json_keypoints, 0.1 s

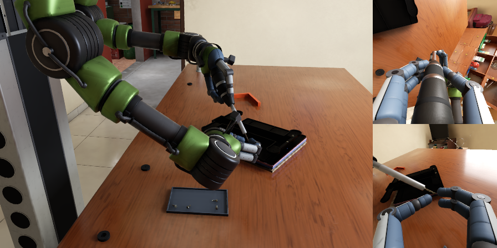R 529 -11 126, 53 78 -34, 79 -60 -15, 9, tips 0 -14 130, 12 13 131, -12 13 131. L 465 68 223, 45 -59 -67, 43 -51 74, 19, tips 0 19 145, 12 -19 145, -12 -16 145. Base. Camera 518 -727 511, -18 89 -42, 98 20 -2
{"right": {"points": [465.8, -104.5, 167.0, 517.6, -2.3, 128.6, 540.6, -19.8, 124.1], "thumb": [0.0, -13.7, 129.6], "index": [11.5, 12.6, 130.7], "middle": [-11.5, 12.6, 130.9]}, "left": {"points": [411.0, 139.0, 303.5, 473.8, 58.1, 237.9, 457.2, 78.2, 208.9], "thumb": [0.0, 18.7, 145.0], "index": [11.5, -19.2, 145.5], "middle": [-11.5, -15.5, 145.3]}, "base": [0.0, 0.0, 0.000]}

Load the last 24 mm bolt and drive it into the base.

{"right": {"points": [456.1, -123.0, 171.2, 508.4, -21.2, 132.3, 531.3, -38.8, 127.9], "thumb": [0.0, -13.1, 129.5], "index": [11.5, 12.8, 130.6], "middle": [-11.5, 12.2, 130.8]}, "left": {"points": [420.8, 148.6, 311.4, 480.4, 71.5, 240.3, 470.1, 84.0, 222.3], "thumb": [0.0, -12.8, 128.1], "index": [11.5, 6.8, 134.4], "middle": [-11.5, 4.6, 136.2]}, "base": [0.0, 0.2, 0.000]}
